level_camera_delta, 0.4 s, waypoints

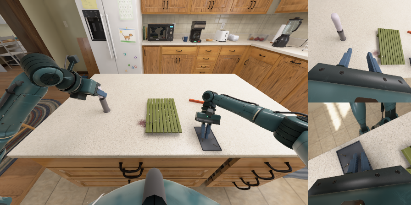R 267 480 313, -14 79 -60, -97 0 23, 10. L -246 256 376, 11 76 64, 98 0 -17, 45. Base. Head 0 39. Camera 518, 0 63 78, 100 0 0

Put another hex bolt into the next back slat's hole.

R500520500501500500499 L500500500 B500500500 E499500
